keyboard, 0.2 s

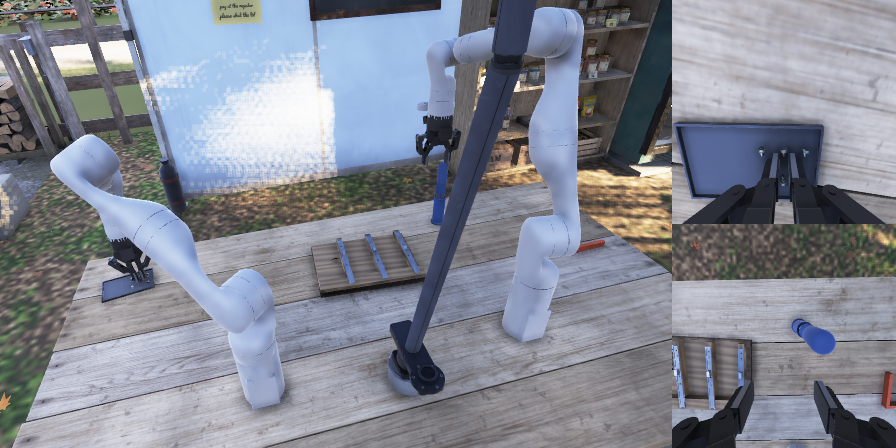R 284 564 1174, 0 100 0, 98 0 22, 63. L -651 807 966, 4 100 -8, 91 0 42, 9. Camera 1596, -3 56 83, 100 5 0

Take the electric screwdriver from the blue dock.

R> d20 r13 w28 q1
